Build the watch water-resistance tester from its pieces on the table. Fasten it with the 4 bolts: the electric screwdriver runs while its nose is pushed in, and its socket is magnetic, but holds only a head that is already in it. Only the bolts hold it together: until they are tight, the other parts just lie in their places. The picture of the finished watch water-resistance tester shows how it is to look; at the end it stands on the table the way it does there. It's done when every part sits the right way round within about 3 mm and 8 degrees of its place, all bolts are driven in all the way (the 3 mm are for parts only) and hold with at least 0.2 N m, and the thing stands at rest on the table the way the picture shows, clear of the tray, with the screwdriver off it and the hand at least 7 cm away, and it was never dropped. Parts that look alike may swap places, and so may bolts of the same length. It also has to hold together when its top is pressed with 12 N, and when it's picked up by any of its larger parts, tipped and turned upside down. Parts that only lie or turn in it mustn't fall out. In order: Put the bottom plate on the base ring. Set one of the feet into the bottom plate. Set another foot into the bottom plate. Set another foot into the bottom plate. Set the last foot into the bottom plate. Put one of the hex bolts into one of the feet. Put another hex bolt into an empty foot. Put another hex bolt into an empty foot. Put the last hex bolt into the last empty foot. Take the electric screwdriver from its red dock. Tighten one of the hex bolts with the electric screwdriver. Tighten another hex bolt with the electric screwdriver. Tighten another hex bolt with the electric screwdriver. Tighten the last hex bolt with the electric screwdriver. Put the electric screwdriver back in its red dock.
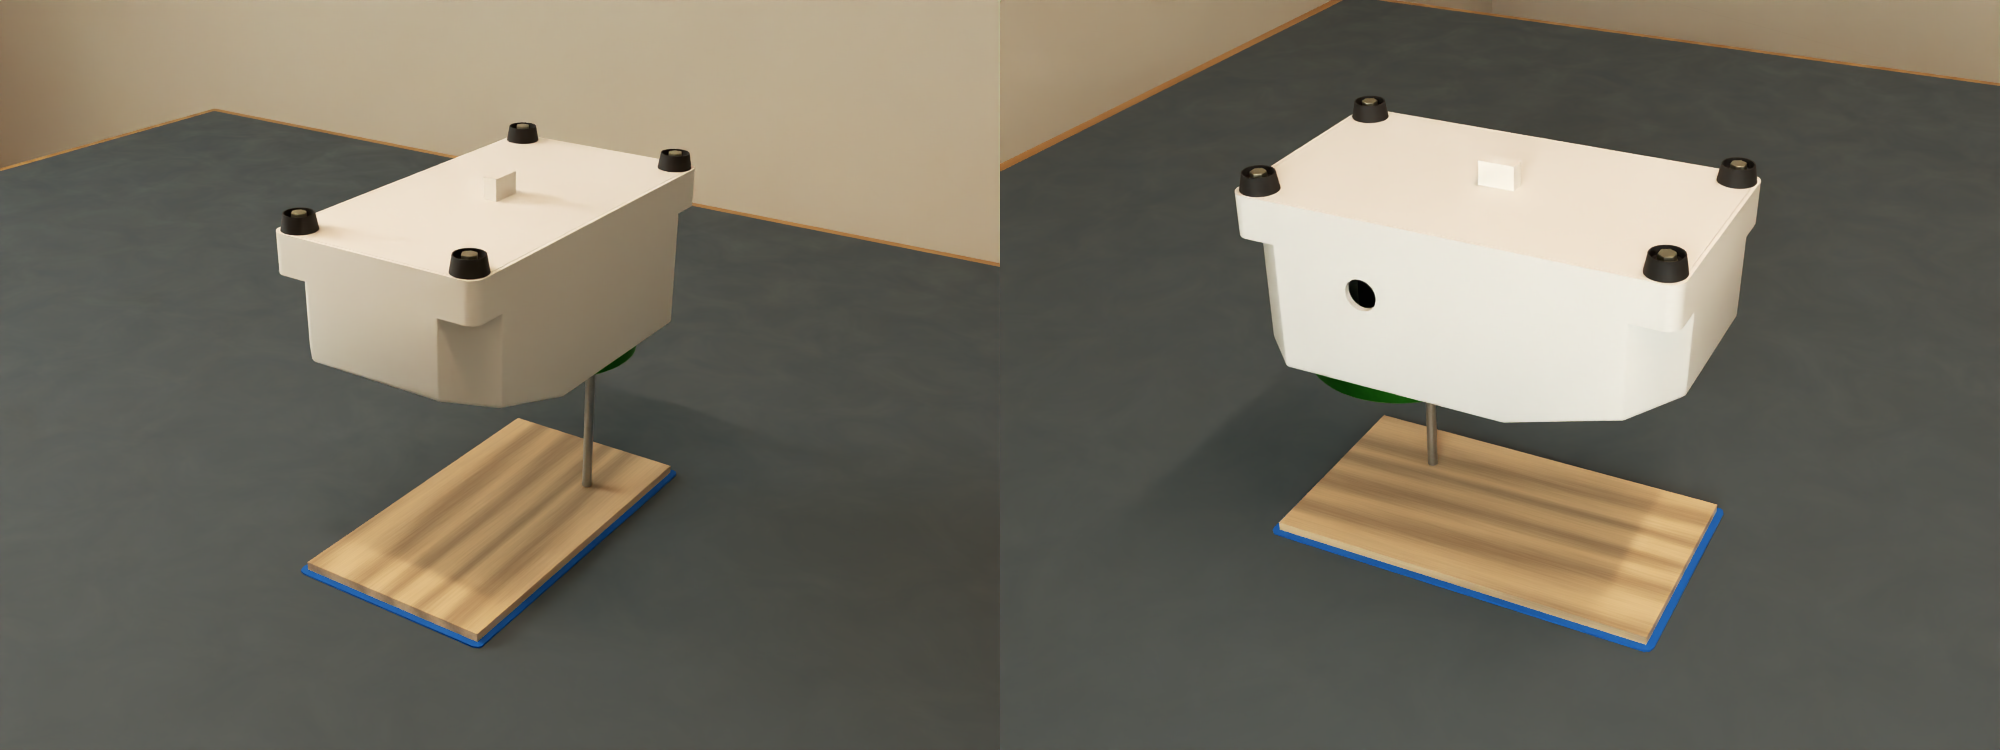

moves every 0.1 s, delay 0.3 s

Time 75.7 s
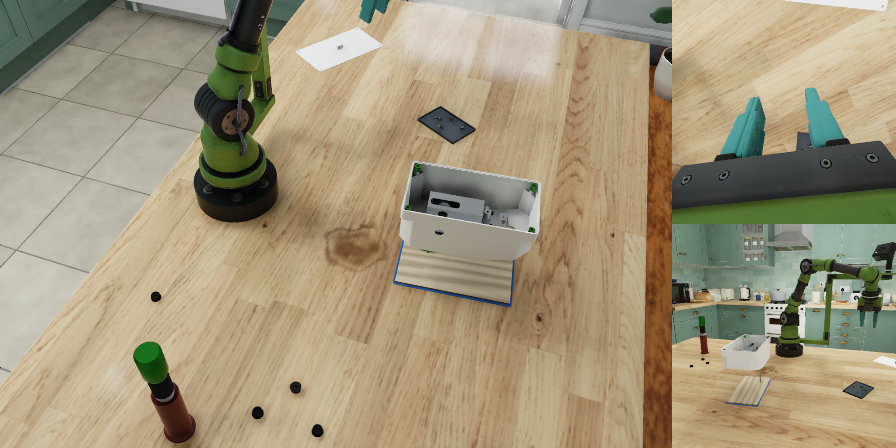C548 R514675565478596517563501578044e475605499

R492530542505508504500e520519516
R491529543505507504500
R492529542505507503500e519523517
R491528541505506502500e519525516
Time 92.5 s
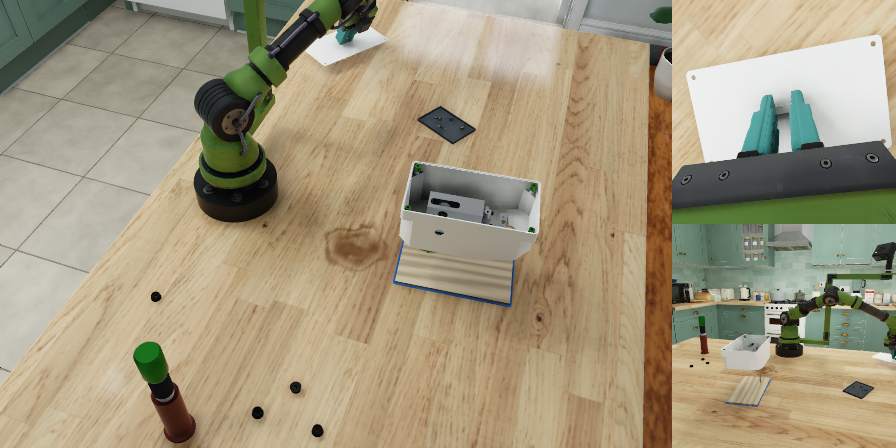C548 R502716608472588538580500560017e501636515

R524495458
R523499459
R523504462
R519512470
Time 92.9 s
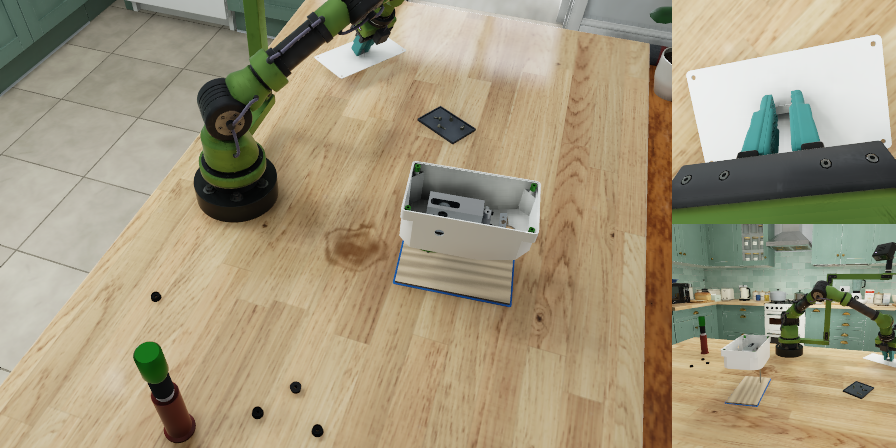C548 R513714590472588538580500560017e506631500

R511521481
R505522491
R503515497
R501508500
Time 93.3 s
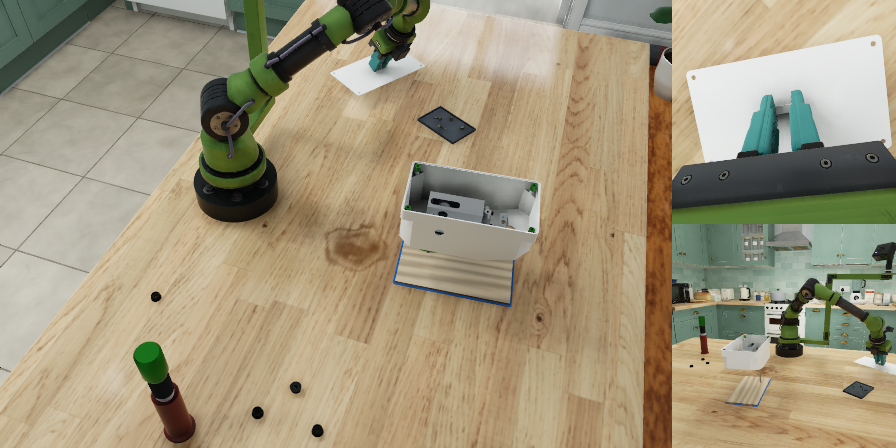C548 R522717576472588538580500560017e509632492

R500504500
R500503500500500500515
R500502500
hold
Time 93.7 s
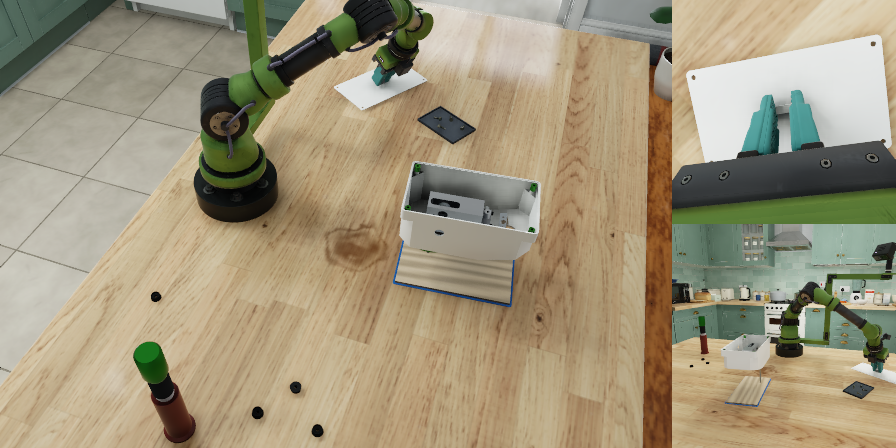C548 R523723574472588538580500560017e510634492

hold
hold
hold
hold
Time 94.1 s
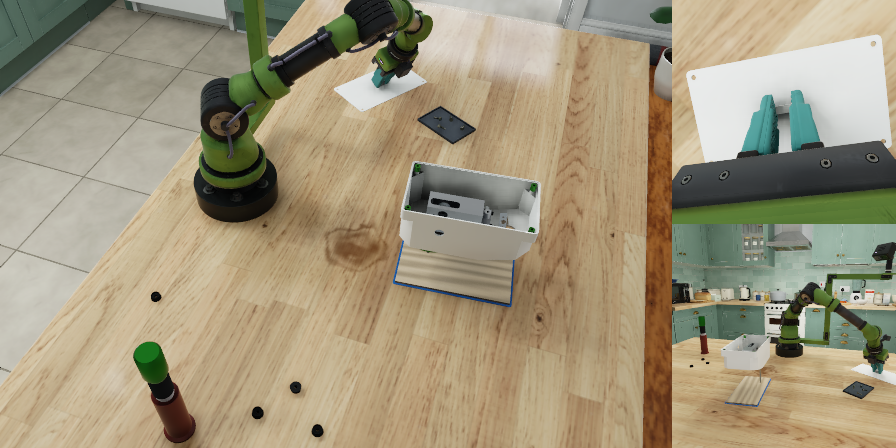C548 R523724575472588538580500560023e510635492

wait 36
R500497500
R500493500
R499491499
R499490499500499500500
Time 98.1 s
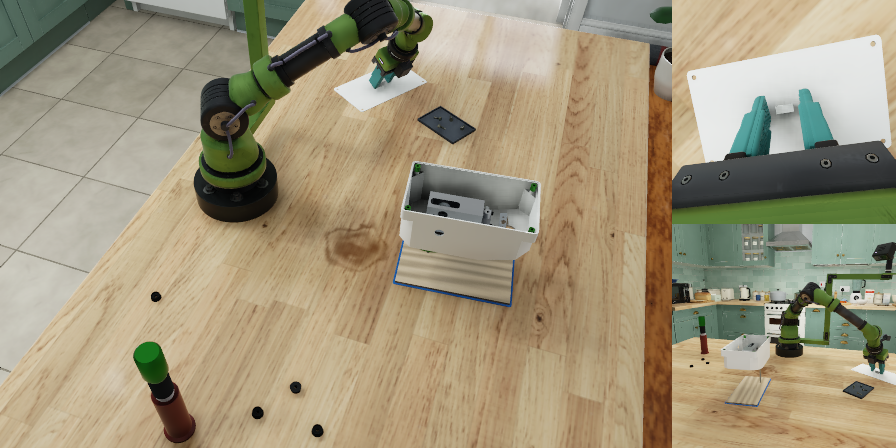C548 R523724574472588538580500560032e510635492

R498489499498492499500
R497489498496484497500e499500507
R495489497495479495500
R493490495495475494503
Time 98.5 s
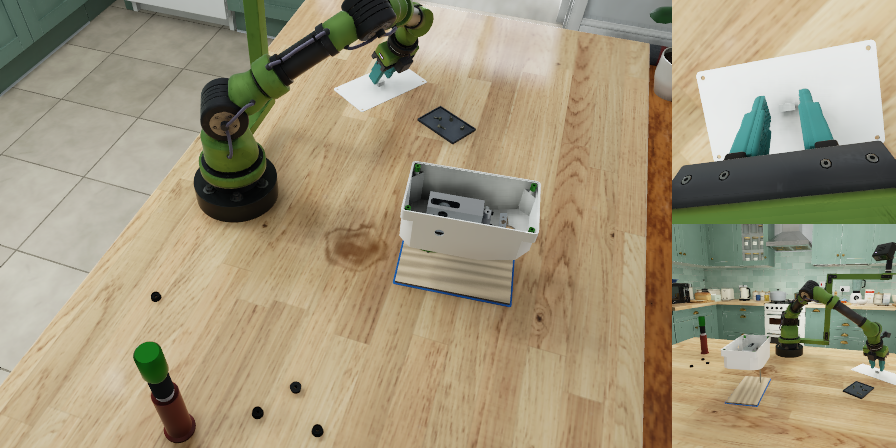C548 R522719574471589535577500563032e509632492

R492490494495473493500
R492491493495472493500
R493491494496472493500
R493492494497473492495
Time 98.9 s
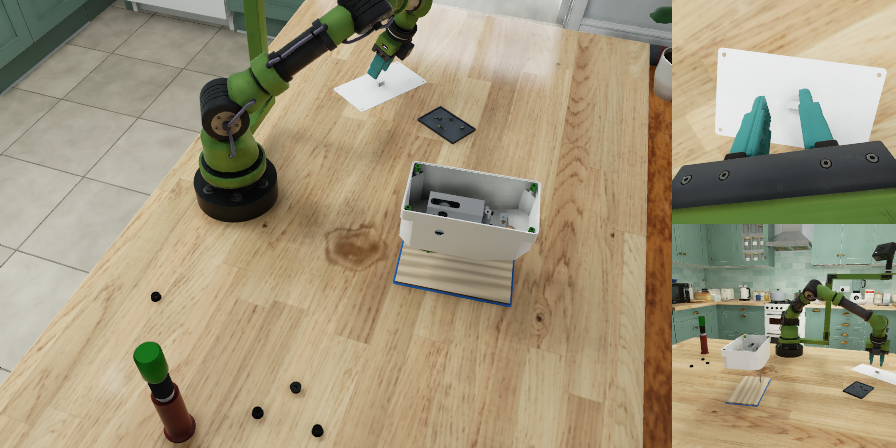C548 R519715572470594518550500587032e507631497

R493492494498473491500
R493491494499472491500
R493491495500472492500e492490499
R493491494501473492500
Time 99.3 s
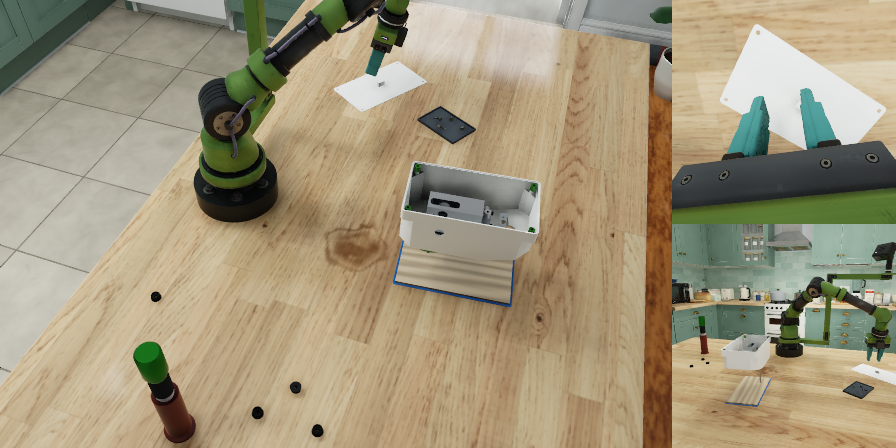C548 R516711569477597503511500599033e503627501

R494490494501474492500
R493490495502474492500
R493491495502477493500
R494492495502481495500
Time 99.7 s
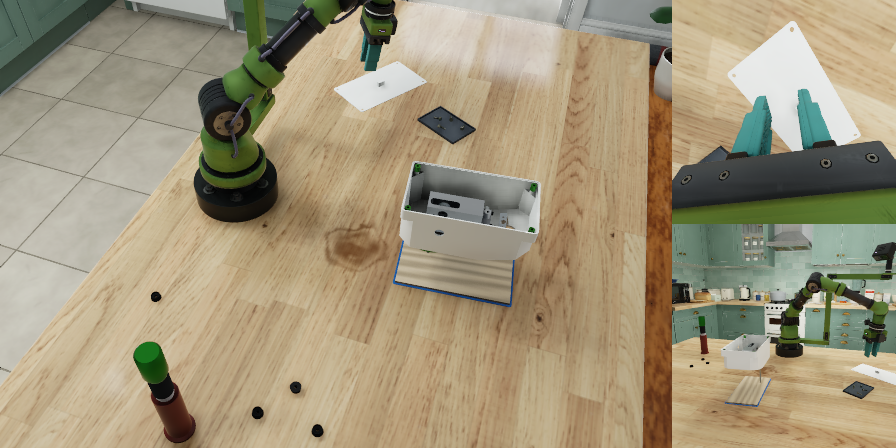C548 R514707567490599497470500595030e499622499

R495494495502486497500
R495496495502491498500
R496498497501496499500
hold
